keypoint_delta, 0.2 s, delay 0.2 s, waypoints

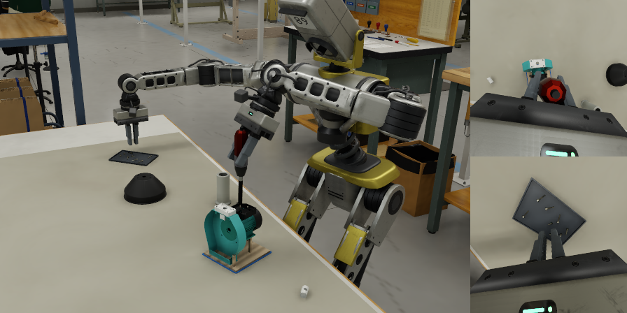R -359 662 1756, 0 100 1, -87 1 -49, 11. L 8 474 1150, -46 86 -24, -46 0 89, 30. Base. Camera 724, 0 38 93, 100 -1 0

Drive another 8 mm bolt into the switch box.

R501500501504500492498500507 L499499500508501491498500508 B500500500
